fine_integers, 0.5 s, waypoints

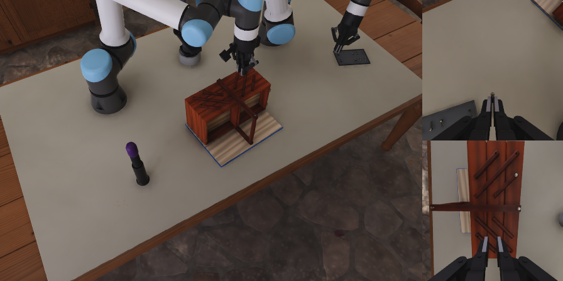R 388 18 260, 0 -1 -100, -99 -12 0, 13. L 365 542 112, 16 -35 -92, -65 -74 16, 3. Camera 1093 -509 1119, -48 27 -83, 49 87 0
38768,1766,26036,23459,-20809,133,1298,36509,54159,11204,26717,-9545,3976,267

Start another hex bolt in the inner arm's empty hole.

41833,13051,28091,30245,-8380,68,1300,38790,43333,15163,22328,-11314,7102,363
